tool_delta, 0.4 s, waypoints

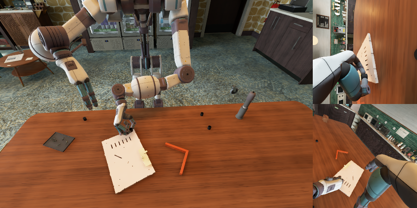R -312 397 488, 1 100 0, 57 -1 -82, 119, tips 21 -13 152, 30 130 154, 6 130 154. L -156 691 505, 66 67 -34, 45 0 89, 6, tips 25 -38 133, 27 -73 135, 9 -56 79. Base. Camera 1487, -1 68 73, 100 2 0

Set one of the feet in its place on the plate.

R500500500t500500500i500500500m500500500 L503500503500500500494t501495498i500505498m500500500 B500500500
